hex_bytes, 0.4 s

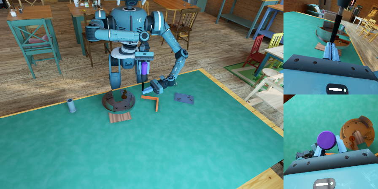R 47 573 857, 5 82 -57, -100 0 -9, 35. L 56 733 863, -89 17 -41, -42 0 91, 3. Base. Camera 876, 4 66 75, 100 -6 0

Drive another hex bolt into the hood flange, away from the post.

8058247F8800800800FE6800800800800800800FF2800800800
